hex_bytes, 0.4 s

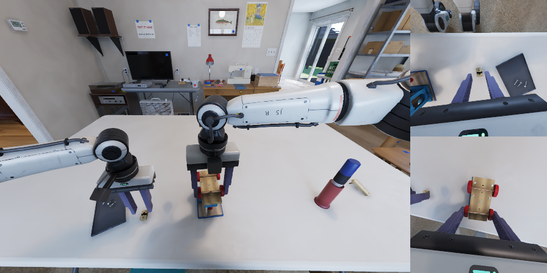R 18 371 266, 0 100 -1, 99 0 11, 81. L -208 442 251, 0 100 0, -99 0 -13, 39. Base. Camera 491, 0 54 84, 100 0 0

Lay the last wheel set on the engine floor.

80580685F80080080071B800800800800800800B1B800800800
